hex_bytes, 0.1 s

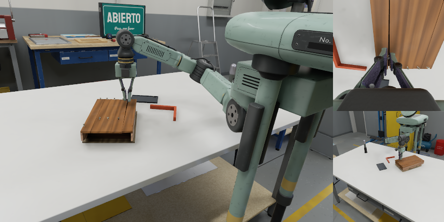R -154 359 957, 2 100 0, -100 2 -8, 6. Base. Camera 460, 2 40 92, 100 -5 0

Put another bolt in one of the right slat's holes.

800800800800800800F13800800800
